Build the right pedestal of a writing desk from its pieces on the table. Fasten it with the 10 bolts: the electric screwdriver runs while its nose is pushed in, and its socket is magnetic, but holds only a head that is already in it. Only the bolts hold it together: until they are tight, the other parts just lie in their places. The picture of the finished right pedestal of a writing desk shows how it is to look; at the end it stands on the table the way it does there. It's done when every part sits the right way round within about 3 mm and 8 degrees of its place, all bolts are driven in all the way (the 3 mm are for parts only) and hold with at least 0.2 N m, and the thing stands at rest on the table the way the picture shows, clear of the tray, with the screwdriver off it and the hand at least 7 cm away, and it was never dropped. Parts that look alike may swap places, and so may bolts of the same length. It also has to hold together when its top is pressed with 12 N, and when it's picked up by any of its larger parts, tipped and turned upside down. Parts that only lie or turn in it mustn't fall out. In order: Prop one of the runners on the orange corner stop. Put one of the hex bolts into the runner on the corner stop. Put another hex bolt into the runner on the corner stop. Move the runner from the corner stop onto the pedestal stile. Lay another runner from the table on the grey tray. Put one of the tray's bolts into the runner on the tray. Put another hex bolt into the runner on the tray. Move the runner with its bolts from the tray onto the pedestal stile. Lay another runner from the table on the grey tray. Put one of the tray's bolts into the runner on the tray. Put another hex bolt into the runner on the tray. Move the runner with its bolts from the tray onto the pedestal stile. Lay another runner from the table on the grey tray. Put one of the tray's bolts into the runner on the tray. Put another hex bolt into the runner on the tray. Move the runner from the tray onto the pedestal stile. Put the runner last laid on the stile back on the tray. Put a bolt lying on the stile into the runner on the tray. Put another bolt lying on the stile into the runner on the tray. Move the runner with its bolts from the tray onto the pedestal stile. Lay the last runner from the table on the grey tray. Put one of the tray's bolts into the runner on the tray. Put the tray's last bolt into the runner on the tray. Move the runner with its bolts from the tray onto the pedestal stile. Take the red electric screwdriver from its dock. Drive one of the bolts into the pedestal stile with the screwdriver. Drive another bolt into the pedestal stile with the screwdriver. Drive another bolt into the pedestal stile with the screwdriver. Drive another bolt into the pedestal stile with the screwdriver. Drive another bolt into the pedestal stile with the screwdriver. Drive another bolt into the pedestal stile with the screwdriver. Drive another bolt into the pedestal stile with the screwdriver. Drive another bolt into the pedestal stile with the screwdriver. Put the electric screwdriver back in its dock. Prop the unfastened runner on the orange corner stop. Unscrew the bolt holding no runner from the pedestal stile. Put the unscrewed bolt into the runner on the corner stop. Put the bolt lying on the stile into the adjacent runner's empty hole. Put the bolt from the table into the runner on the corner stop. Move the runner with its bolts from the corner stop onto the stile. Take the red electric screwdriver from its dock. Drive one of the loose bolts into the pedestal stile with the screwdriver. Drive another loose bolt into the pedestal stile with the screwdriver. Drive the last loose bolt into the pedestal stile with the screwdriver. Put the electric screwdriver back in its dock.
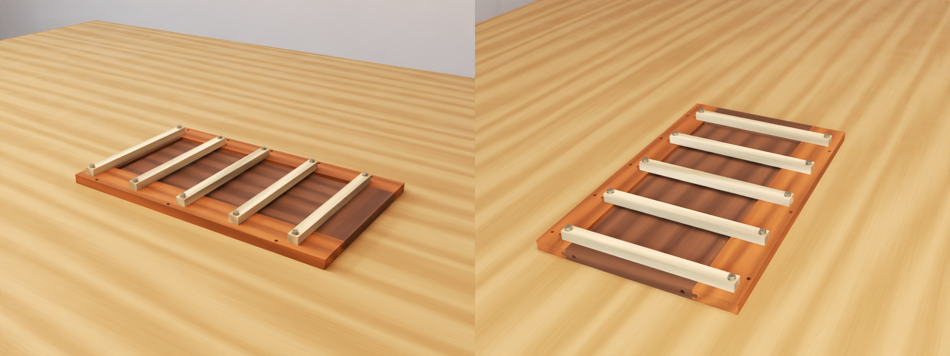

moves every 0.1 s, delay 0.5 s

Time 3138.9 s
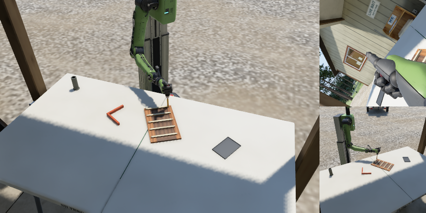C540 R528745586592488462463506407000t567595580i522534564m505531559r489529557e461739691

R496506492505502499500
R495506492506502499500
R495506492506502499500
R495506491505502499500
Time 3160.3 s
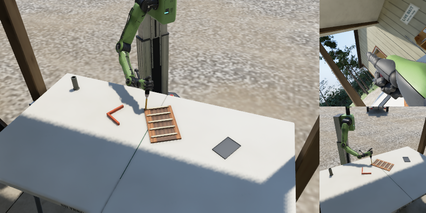C540 R499747603599492485483460410000t566595580i522534564m505531558r489529556e438731692

R500499503498500501500
R499495500500499500500
R499491498502498500500
R499491498502498501500
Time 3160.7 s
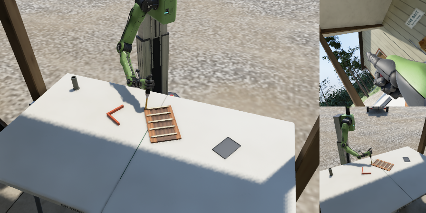C540 R501748606599494484483454413000t566595580i522534564m505531558r489529556e439732694

hold
hold
hold
hold
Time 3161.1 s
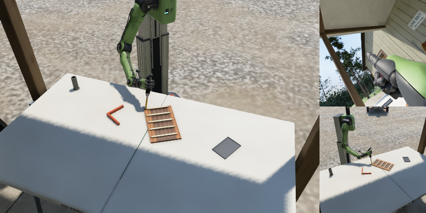C540 R501747606599494486484453413000t566595580i522534564m505531558r489529555e437732694

hold
hold
hold
hold
hold
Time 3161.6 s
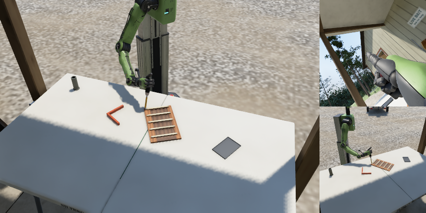C540 R500746606599494487485454413000t566595580i522534564m505531558r489529555e436731694

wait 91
R501497499
R502492496
R503486491499499500500
R504480486498500501500
R505476483498500501500
R505474483498500500500
R505476484
R503483488499501501500
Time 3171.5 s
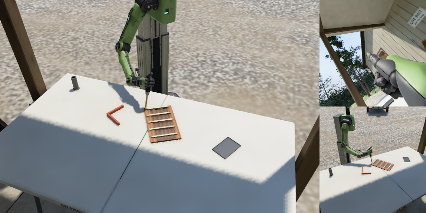C540 R501743604599494487486453413000t566595580i522534564m505531558r489529555e436730692

R502489493
R501495497
hold
hold
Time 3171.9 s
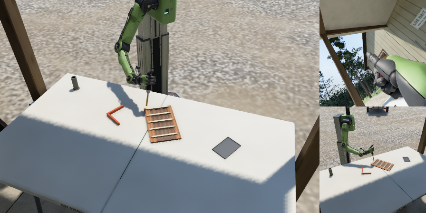C540 R503732597599493487486451414000t566595580i522534564m505531558r489529555e436728687

hold
hold
B501500499
R498500499 B503500494
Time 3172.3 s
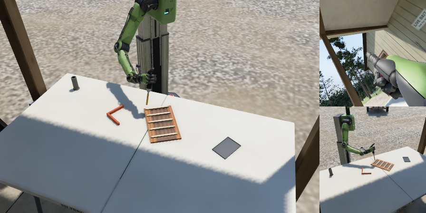C540 R504730595599494487485451414000t566595580i522534564m505531558r489529555e435727685

R494501498 B505500486
R490503496499500501500 B508500479
R487503496 B512500472
R487504496499500501500 B515500465
R487504496 B517499458
R486504497500500502500 B519499453
